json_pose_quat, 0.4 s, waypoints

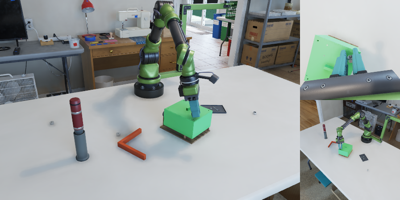R 498 -36 128, 15 20 -97, 78 -62 0, 17. Camera 1163 -548 581, -81 39 -44, 43 90 1
{"arm": {"position": [0.498, -0.036, 0.128], "rotation": [0.056, -0.893, -0.432, -0.113], "gripper": 0.017}}

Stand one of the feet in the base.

{"arm": {"position": [0.498, -0.041, 0.131], "rotation": [0.146, -0.848, -0.411, -0.303], "gripper": 0.000}}
